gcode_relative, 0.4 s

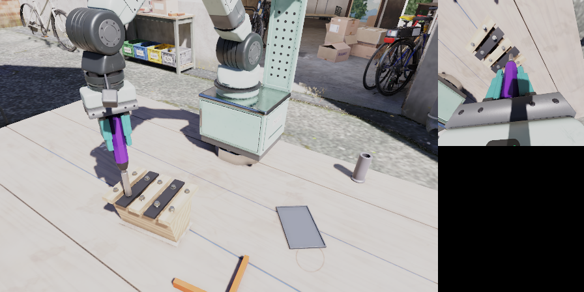R 500 -41 279, 0 1 -100, 92 -40 0, 29. Camera 817 419 596, -72 -45 -53, -55 84 2

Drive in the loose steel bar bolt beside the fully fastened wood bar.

G91 G1 X-0.7 Y-0.6 Z-2.3 A0.0 B0.0 C0.0 S18.4
